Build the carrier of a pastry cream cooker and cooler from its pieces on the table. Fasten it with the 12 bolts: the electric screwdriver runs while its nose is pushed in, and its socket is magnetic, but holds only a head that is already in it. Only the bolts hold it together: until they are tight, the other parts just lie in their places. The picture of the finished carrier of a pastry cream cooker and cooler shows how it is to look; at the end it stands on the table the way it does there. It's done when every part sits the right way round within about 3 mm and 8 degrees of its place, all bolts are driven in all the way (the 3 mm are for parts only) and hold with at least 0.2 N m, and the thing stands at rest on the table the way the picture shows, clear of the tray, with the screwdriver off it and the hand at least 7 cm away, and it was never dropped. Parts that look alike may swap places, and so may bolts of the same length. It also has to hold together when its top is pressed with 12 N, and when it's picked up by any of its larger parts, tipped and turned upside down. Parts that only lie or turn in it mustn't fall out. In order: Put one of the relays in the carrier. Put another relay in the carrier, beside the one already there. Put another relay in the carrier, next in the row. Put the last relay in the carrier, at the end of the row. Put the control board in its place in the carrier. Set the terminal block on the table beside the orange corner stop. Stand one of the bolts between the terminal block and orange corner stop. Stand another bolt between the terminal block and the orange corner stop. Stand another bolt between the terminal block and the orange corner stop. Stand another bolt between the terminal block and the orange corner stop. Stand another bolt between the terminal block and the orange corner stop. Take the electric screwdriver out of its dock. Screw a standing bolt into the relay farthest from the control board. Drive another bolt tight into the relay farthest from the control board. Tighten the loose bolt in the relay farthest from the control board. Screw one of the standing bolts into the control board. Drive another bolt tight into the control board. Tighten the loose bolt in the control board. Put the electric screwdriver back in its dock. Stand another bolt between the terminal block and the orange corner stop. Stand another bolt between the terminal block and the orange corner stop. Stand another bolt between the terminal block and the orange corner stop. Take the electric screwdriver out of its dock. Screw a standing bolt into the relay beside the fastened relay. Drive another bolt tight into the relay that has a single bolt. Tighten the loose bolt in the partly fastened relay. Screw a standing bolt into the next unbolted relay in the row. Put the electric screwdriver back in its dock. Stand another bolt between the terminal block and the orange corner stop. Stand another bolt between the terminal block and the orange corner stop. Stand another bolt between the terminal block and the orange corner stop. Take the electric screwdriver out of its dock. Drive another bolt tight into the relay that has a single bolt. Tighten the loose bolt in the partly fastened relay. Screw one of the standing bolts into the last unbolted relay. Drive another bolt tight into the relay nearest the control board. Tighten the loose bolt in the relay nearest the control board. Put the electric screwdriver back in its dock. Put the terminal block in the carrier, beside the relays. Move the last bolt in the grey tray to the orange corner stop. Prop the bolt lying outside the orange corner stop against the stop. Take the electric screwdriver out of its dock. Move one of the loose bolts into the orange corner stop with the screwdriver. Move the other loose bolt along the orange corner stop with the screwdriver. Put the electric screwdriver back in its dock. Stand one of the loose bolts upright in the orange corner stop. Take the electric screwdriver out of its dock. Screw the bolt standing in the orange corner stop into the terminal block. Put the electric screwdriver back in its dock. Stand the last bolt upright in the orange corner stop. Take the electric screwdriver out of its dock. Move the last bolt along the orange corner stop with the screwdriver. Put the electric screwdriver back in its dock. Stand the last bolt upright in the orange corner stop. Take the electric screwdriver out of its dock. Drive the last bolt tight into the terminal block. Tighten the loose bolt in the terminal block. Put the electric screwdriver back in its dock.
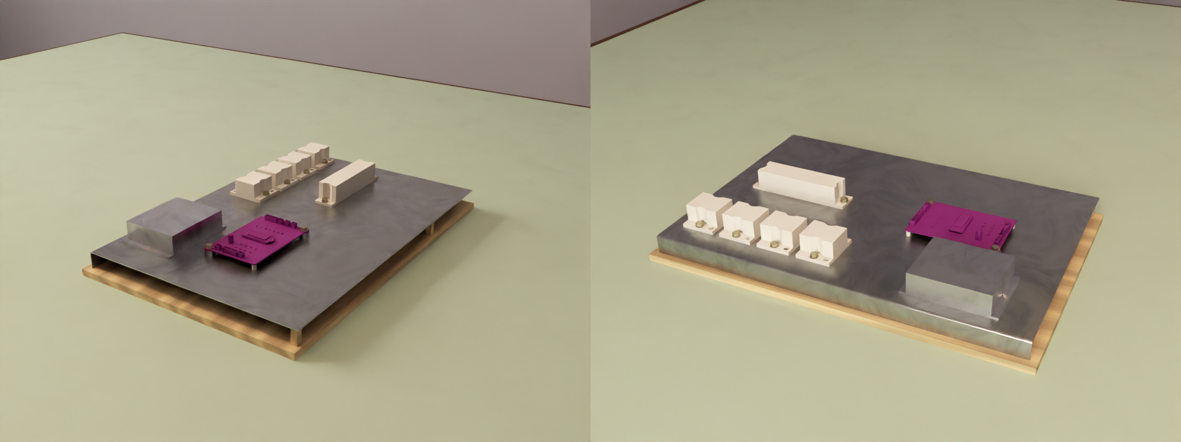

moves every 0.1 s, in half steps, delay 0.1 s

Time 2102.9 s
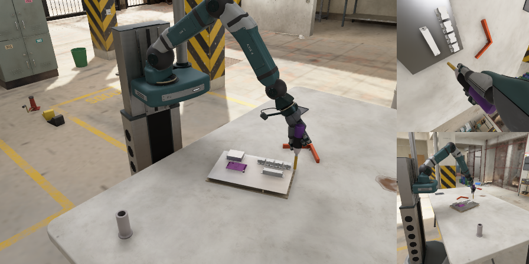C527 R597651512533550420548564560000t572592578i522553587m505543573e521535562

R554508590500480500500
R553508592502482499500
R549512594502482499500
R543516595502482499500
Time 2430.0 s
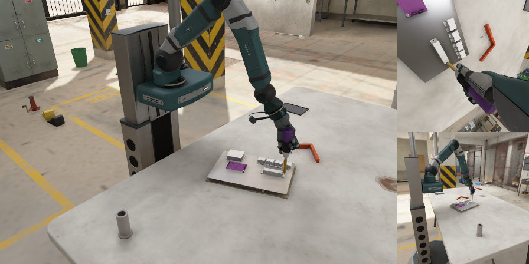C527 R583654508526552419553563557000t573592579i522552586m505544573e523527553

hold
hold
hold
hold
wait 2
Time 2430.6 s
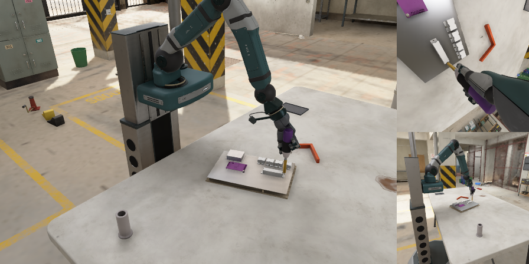C527 R583654508526552419553563557000t573592579i522552586m505544573e523527553

hold
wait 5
R501500502
R501502502
R501504502
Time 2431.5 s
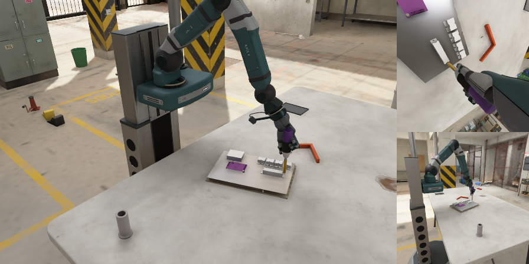C527 R583654508526552419553563557000t573592579i522552586m505544573e523527552

hold
R499502503
hold
hold
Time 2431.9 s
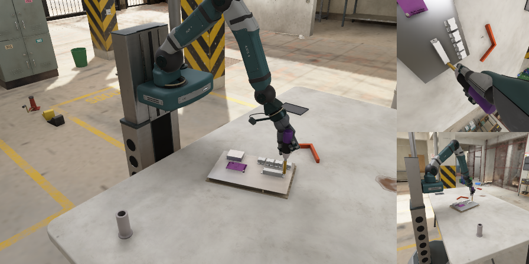C527 R582655508526552419553563557000t573592579i522552586m505544573e523528552

R499500503
hold
R501500502
R501500502
hold
R499500503
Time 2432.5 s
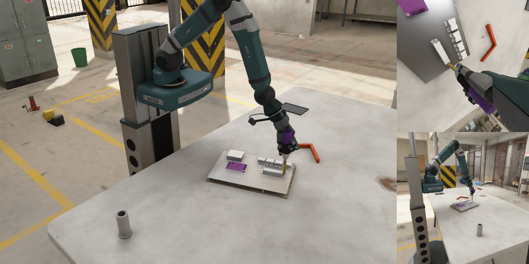C527 R582656508526552419553563557000t573592579i522552586m505544573e523528552

R501500502
R501502502
R501502502
hold
hold
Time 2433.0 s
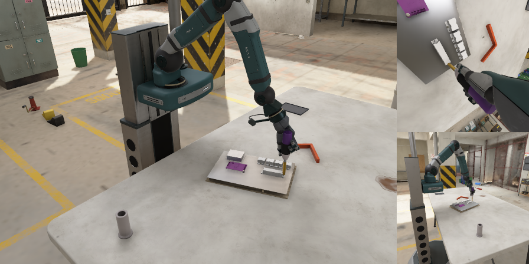C527 R582656508526552419553563557000t573592579i522552586m505544573e524529552

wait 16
R501500502
R501502502
hold
hold
hold
hold
hold
hold
hold
hold
hold
hold
hold
hold
hold
hold
hold
R501500502
hold
R501500502
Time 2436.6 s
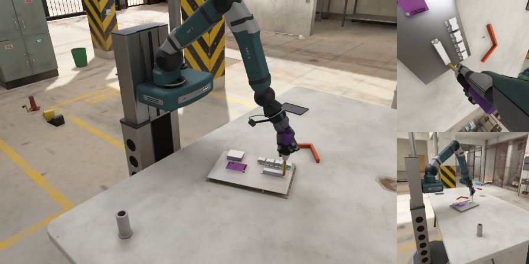C527 R582657507526552419553563557000t573592579i522552586m505544573e524529552

hold
R501500502
R501502502
hold
hold
R500502500
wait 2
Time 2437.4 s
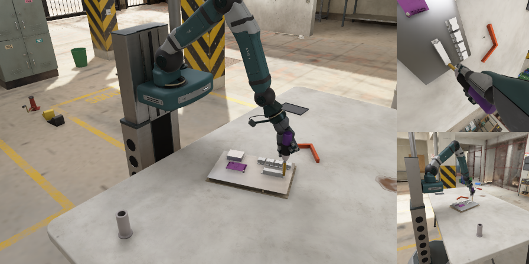C527 R582657507526553419553563557000t573592579i522552586m505544573e524530551

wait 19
R500504500
R498506501
R497508499
R497510499
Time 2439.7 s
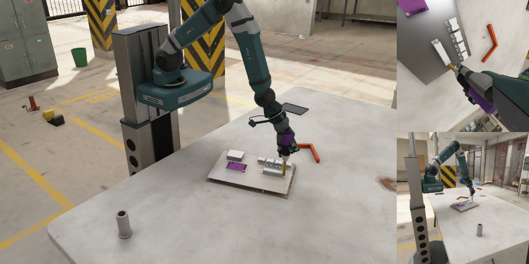C527 R582658508526553419553563557000t572592579i522552586m505544573e525530551

R499508496
R499508496
Ri500497495m501501494
R499506496499500498500
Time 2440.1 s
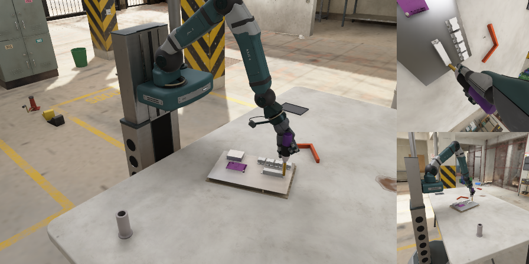C527 R582659508525553419553563558000t572592579i522551586m505544573e525530551

hold
Ri500498494m500501493
hold
hold
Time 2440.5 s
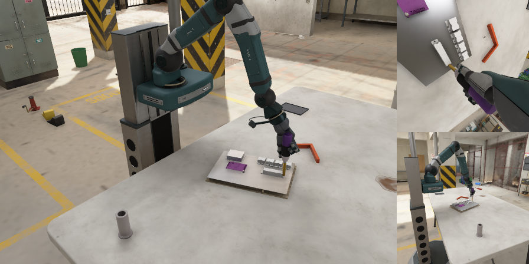C527 R582659508525553419553562557000t572592579i522551586m505544573e525531551

hold
hold
hold
hold
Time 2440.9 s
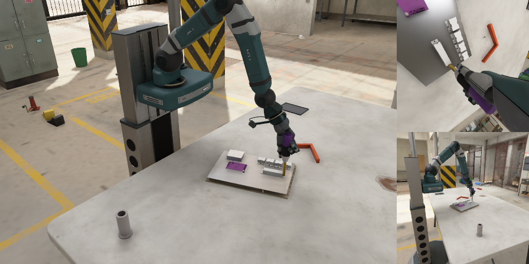C527 R582659508525553419553562557000t572592579i522551586m505544573e525531551

hold
hold
hold
R497502497
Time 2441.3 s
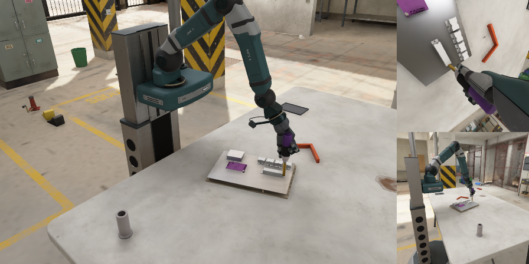C527 R582659508525553419553562557000t572592579i522551586m505544573e525531551

R497498499
R499498498
R499498496
hold
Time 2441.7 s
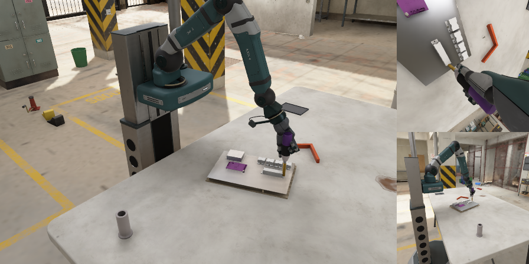C527 R582658508526553419553562557000t572592579i522551586m505544573e525530551

R499500498
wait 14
R501500502
R501498502500498500500
R501488502
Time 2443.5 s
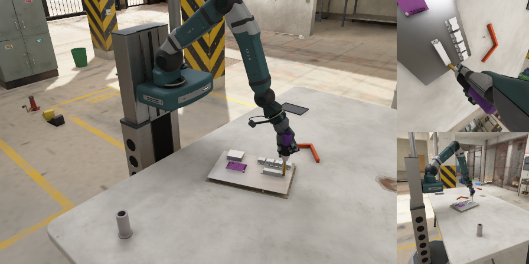C527 R582658508526553419553562557000t573592579i522551586m505544573e525530551

R501480502
R501474502
R501474502
R503480501
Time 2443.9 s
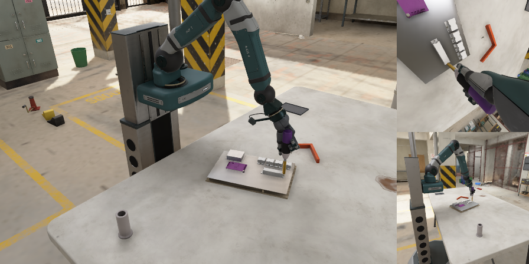C527 R582654508526552419553563557000t572592579i522551586m505544573e522527553

R503486501
R503490501
R501494502
hold
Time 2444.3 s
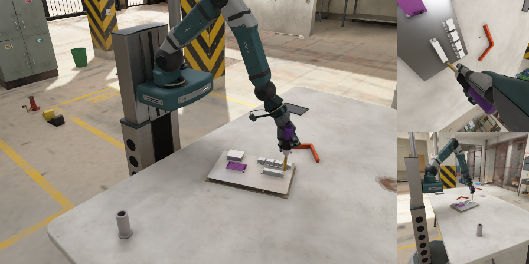C527 R583651508526552419553563557000t572592579i522551586m505544573e521525554

hold
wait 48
E495500
E478497
E451492
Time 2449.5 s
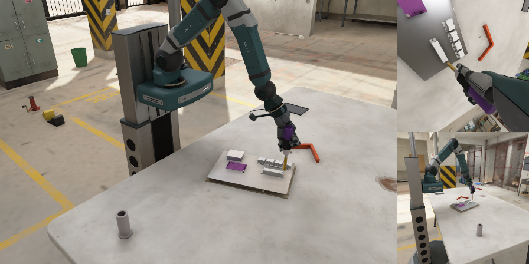C527 R583651508526552419553563557000t572592579i522551586m505544573e521525554

E419486
E390481
E366477
E349474
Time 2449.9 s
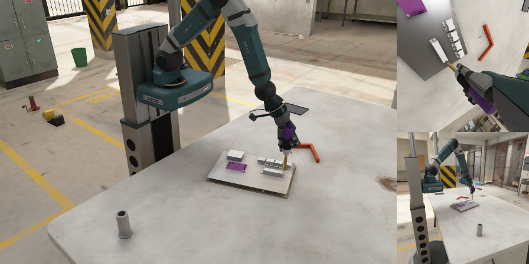C527 R583651508526552419553563557000t572592579i522551586m505544573e521525554

E341473
E342473
E352475
E370478
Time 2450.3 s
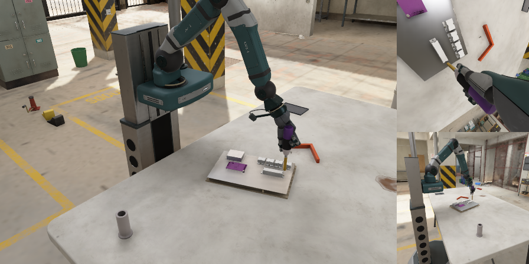C527 R583651508526552419553563557000t572592579i522551586m505544573e521525554

E395482
E426487
E458493
hold
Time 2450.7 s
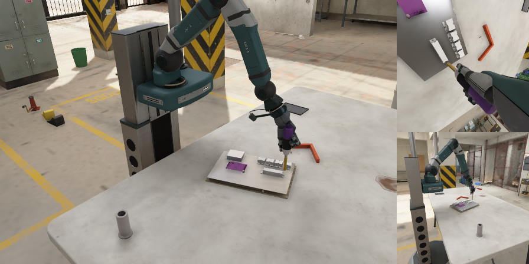C527 R583651508526552419553563557000t572592579i522551586m505544573e521525554

hold
hold
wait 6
R500498500
R486492481502506499500
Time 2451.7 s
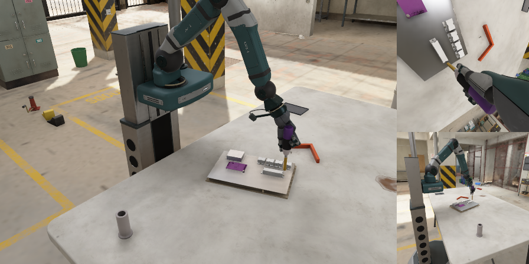C527 R583651508526552419553563557000t572592579i522551586m505544573e521525554

R468484458502512499500
R453478439500516500500
R445474427501520502500
R437474421503522501500
